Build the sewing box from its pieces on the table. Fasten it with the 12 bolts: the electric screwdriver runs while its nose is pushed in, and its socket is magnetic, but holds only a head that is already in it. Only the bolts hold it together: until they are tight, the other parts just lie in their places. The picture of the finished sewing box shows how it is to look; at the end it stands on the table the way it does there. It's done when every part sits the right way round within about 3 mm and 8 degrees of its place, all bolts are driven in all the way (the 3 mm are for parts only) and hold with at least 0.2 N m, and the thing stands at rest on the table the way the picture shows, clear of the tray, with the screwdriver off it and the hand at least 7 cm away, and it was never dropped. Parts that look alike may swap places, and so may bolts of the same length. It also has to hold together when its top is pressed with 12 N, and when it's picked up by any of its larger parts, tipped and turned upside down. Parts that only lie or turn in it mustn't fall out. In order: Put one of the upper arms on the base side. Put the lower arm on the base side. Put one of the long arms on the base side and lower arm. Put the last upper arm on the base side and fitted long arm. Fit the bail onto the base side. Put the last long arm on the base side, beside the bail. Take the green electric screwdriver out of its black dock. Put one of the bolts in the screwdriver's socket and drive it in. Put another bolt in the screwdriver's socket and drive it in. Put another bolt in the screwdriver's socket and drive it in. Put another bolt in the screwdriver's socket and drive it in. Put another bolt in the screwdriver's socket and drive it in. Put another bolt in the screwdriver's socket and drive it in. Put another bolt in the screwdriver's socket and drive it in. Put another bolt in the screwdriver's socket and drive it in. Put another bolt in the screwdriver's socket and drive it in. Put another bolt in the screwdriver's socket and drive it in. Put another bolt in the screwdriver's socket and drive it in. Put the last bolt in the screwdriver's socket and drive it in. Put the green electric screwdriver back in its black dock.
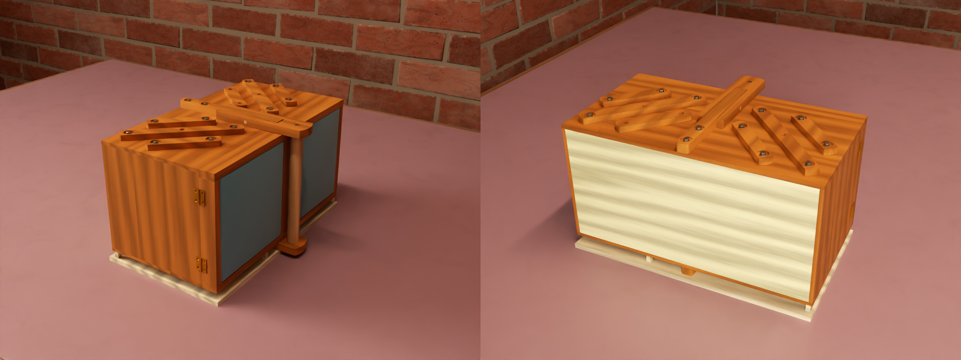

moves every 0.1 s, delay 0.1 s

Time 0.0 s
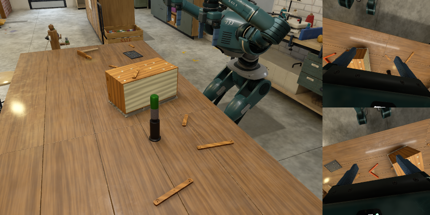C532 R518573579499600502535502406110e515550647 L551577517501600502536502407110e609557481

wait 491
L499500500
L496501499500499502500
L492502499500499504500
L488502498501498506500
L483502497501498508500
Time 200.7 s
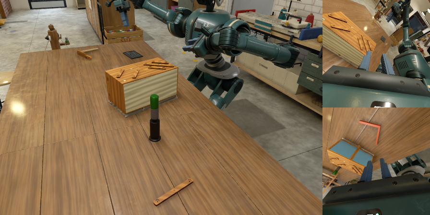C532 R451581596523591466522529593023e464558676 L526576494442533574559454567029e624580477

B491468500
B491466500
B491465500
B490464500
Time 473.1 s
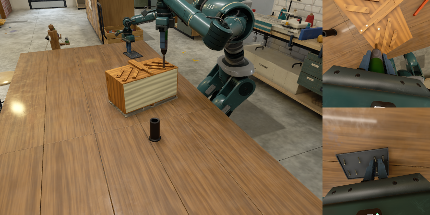C532 R439650685501600498438502579011e513578690 L503582510497600498524502597031e549556459

hold
hold
L500506500
hold
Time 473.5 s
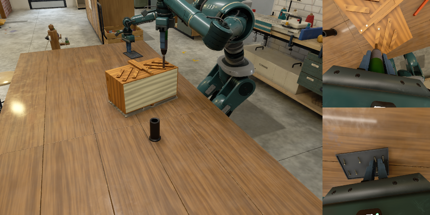C532 R439650685501600498438502579011e513578690 L503582510497600498524502597031e549556459

hold
hold
hold
hold
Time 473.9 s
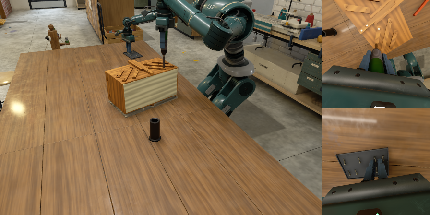C532 R438650685501600498438502579011e513578690 L503582510497600499524502597031e549556459

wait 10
R500503499500498500500
R499504499500497500500
R499505499
R500505500500499500500
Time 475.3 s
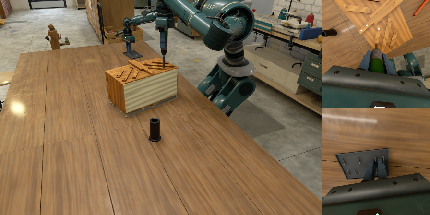C532 R438651685501600498436502577011e513578689 L503582510497600498524502597031e549556459

R500505500
R500504500
R499504499
R500500500
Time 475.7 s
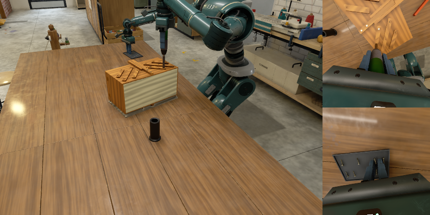C532 R438652685501600498436502577011e513579689 L503582510497600498524502597031e549556459

hold
hold
R499500499
hold
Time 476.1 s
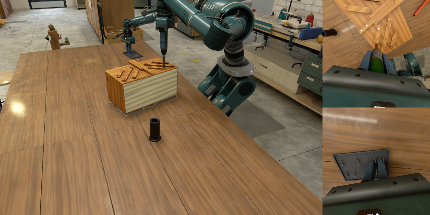C532 R439652685501600498436502577011e513579689 L503582510497600498524502597031e549556459

hold
R499500500500500500489
L500507500
hold
hold
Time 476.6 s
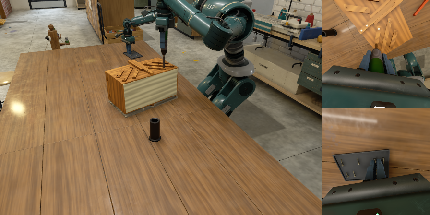C532 R438652685501600498436502577003e513579689 L503582510497600498524502597031e549556459

R500501499
hold
hold
hold
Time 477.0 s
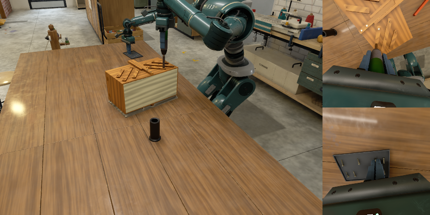C532 R438652685501600498436502577002e513579689 L503582510497600498524502597031e549556459

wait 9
R499497500 L500504500
R499493500 L500500500
R501484496 L500495500e501493500
R504477490 L500491501
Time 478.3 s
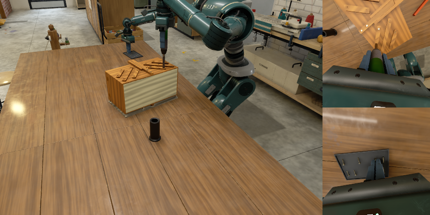C532 R438650685501600498436502577002e513578689 L502581510497600499524502597031e549556459

R508476482497498500500 L500485502e500486502
R512481474494496500500 L500478504e498481504
R515483467489494500500 L496478514e492477509
R516481460485491500500 L492482527e484473515
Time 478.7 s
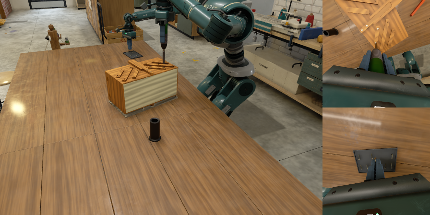C532 R442641675501600492433506574002e516575694 L502574512497600499524502597031e548550460

R518480456482489501500 L489487536e481470520
R519479455480488502500 L488490539e481469523
R520479455479488503500 L489491539
R521477454477488504500 L489491540
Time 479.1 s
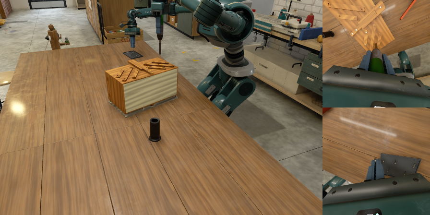C532 R450631656502594466421522558002e521574699 L497569527498600499524502597031e541537469

R521476454476487506500 L489491540
R520475454475487508500 L491491540e479485530
R520475454475488509500 L492490541
R520474454474489510500 L491490542
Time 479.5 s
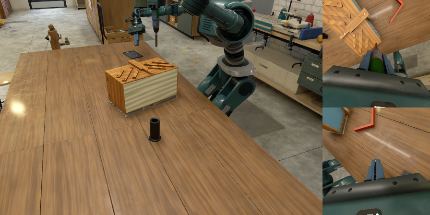C532 R460619632502574433409529529002e529576704 L492564547498600499524502597031e528529485

R519474455475490510500 L490491542
R519475456475491511500 L489491541
R519475457476492512500 L488490541
R519475459478494512500 L489490541
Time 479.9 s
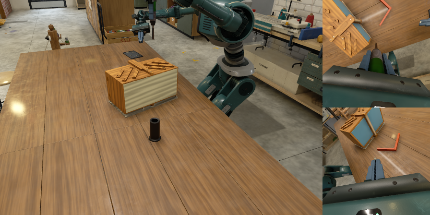C532 R468608615503549413403522509002e531580705 L488561563498600499524502597031e522526498

R519474460480496511500 L490491540
R519475461481497510500 L490492539
R517477464485497508500e497513493 L490492534
R515480469489498506500 L492493528
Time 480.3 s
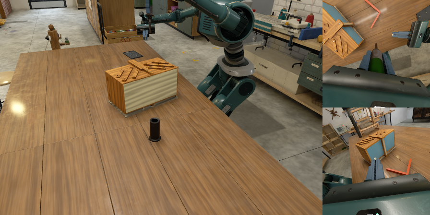C532 R476597597503523403400506498002e533587703 L484557581498600499524502597031e518523516

R511486477492499504500 L494495519
R507492485495500502500 L497497512
R503496492498500501500 L498499506
hold
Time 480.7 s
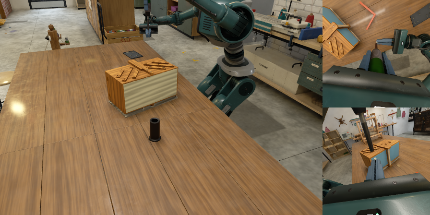C532 R481591588504513401400501497002e531591700 L481556589498600499524502597031e517522526

L500499499
hold
hold
hold
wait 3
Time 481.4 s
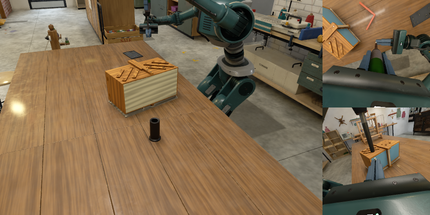C532 R481591588504513401400501496002e531591700 L481556589498600499524502597031e517522527

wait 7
L500502500
L501507501
L501510500
L501510500
L501509500
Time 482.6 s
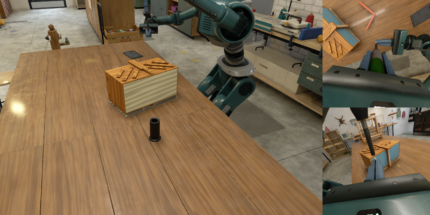C532 R481591588504513401400501496002e531591700 L481559589497600499524502597031e516524526

L500507500
L500505500
L500506501
L500506501
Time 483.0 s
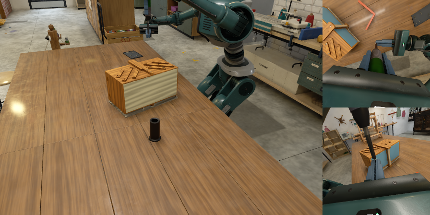C532 R481592588504514401400501496002e531591700 L481561589498600499524501597031e516525525

hold
L500504501
L500503500
L500504500
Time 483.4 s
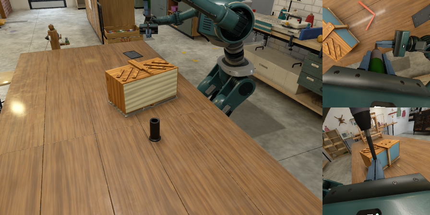C532 R481591588504514401400501496001e531591700 L481562589497600499524502597031e516525525

hold
L501501500
L501498500
L501498500
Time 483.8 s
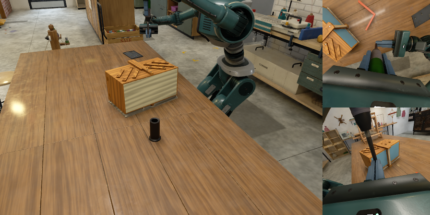C532 R481591588504514401400501497002e531591700 L481562589497600499524502597031e515525525

hold
L500500500
hold
hold
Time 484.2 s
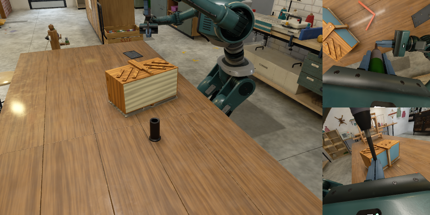C532 R481591588504513401400501496001e531591700 L481562589497600499524502597031e516525525

hold
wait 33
R500500500500500500515
R500500500500500500506
hold
